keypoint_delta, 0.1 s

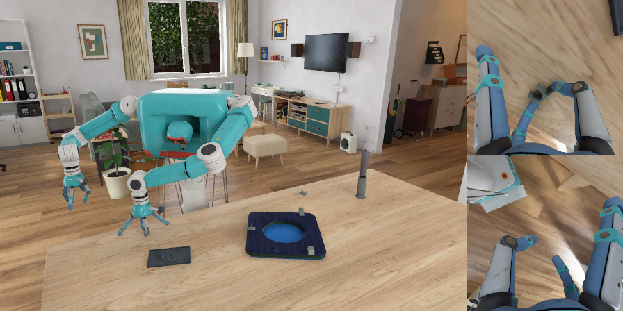R -672 604 1228, 0 100 0, -99 0 -16, 37, tips 0 -25 123, 96 0 109, 0 26 123, -94 0 111. L -366 683 1114, 0 100 1, 41 1 -91, 34, tips 0 23 123, 91 0 113, 0 -24 123, -94 0 111. Base. Camera 703, -1 32 95, 100 2 0

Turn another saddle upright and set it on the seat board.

R500500500504500501495500499t500500500i500500500m500500500r497500497 L490501495507499519520499492t500496499i499500500m500506499r504500503 B500500500
